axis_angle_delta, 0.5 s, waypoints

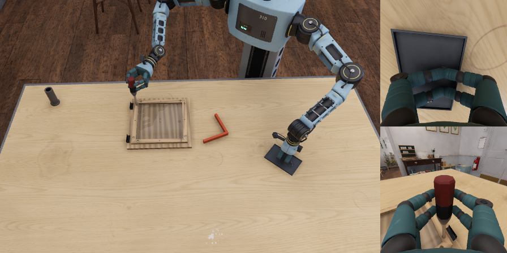R 629 -348 926, 98 9 -16, 9 -100 0, 25, tips 19 -20 131, 19 22 131, -19 22 131, -19 -20 130. L 461 409 754, 0 0 -100, -100 1 0, 0, tips 18 5 107, 19 -5 107, -19 -6 108, -19 7 108. Base. Camera 1314 446 1995, -49 -33 -81, -57 82 1

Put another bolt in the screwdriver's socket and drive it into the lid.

right position: 0.0 0.0 -0.5; rotation: 0.05 0.99 0.15 0.5; gripper: 1.0; thumb: 0.0 2.4 -1.1; index: 0.0 -4.0 -2.4; middle: 0.0 -4.0 -2.3; ring: 0.0 3.7 -2.0
left position: 0.0 0.1 0.5; rotation: 0.66 0.72 0.23 0.2; gripper: 0.0; thumb: 0.0 -0.1 0.0; index: 0.0 0.2 -0.1; middle: 0.0 0.2 -0.1; ring: 0.0 -0.2 -0.1
base: 0.0 0.0 0.0
